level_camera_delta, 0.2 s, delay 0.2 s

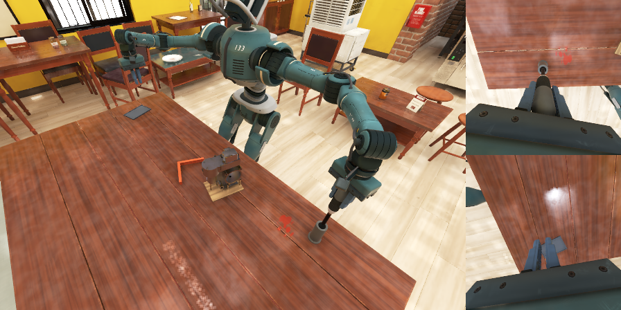R -495 489 1057, 1 100 -1, -75 0 -66, 10. L 309 510 343, -3 100 -1, -45 0 89, 30. Base. Camera 766, 0 70 72, 100 -1 0

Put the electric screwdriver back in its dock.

R500500500 L500519500500500500470 B500500500
